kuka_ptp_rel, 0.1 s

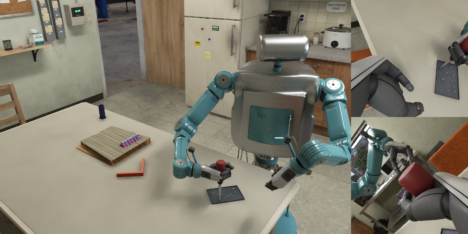R joints 40 35 -38 72 133 -81 -3, 432 -127 148, -71 70 -1, 70 71 -8, 0, tips 34 65 102, 20 39 67, 5 38 66. L joints 65 13 -37 75 70 -99 34, 510 35 178, -66 -34 -68, -74 44 50, 14, tips 15 -26 124, 15 -68 125, 7 -44 74. Torso joints 268. Base. Camera 1509 24 899, -85 -32 -43, -34 94 -3

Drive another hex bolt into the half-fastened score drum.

R: PTP_REL {A1 -0.04, A2 -0.19, A3 -0.03, A4 -0.43, A5 -0.09, A6 -0.16, A7 -0.33}
L: GRIP(14.2)
